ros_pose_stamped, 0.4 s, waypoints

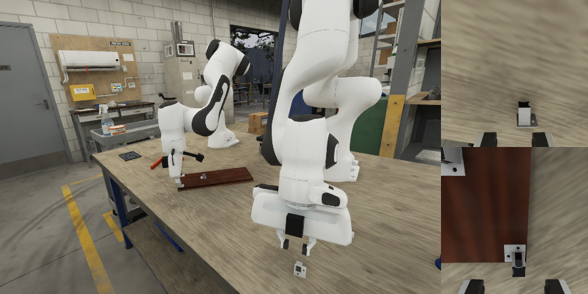R 561 -23 821, 1 0 -100, 56 83 1, 52. L 569 484 811, 23 9 -97, -35 94 0, 30. Camera 923 667 1168, -62 -72 -30, -74 67 -7
right_pose: {position: {x: 0.5615, y: -0.0228, z: 0.8212}, orientation: {x: 0.293, y: 0.956, z: 0.002, w: 0.004}}
right_gripper: {position: 0.0523}
left_pose: {position: {x: 0.5692, y: 0.4838, z: 0.8115}, orientation: {x: -0.178, y: 0.976, z: 0.023, w: 0.124}}
left_gripper: {position: 0.0301}

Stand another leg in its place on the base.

right_pose: {position: {x: 0.5497, y: -0.0658, z: 0.8812}, orientation: {x: 0.290, y: 0.957, z: -0.001, w: 0.003}}
right_gripper: {position: 0.0555}
left_pose: {position: {x: 0.5672, y: 0.4937, z: 0.7815}, orientation: {x: -0.184, y: 0.964, z: 0.036, w: 0.188}}
